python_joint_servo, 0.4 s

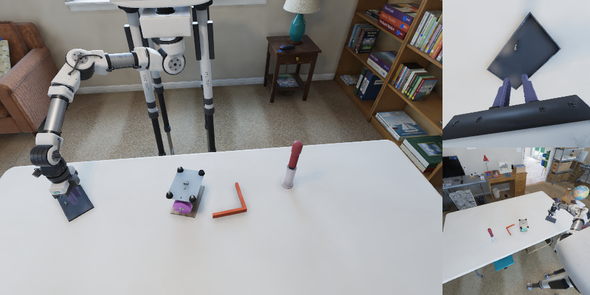R joints 68 104 -125 72 -60 62 82, 726 -376 54, 1 4 -100, -100 -1 -1, 24. Torso joints 637. Base. Camera 1349 125 851, -72 6 -69, 9 100 -1
arm.servo_j([1.179, 1.822, -2.184, 1.263, -1.055, 1.090, 1.433])
arm.gripper.move(0.024)
torso.move(0.637)
base.move(0.000, 0.000, 0.000)

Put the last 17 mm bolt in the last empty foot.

arm.servo_j([1.164, 1.804, -2.240, 1.172, -1.037, 1.078, 1.652])
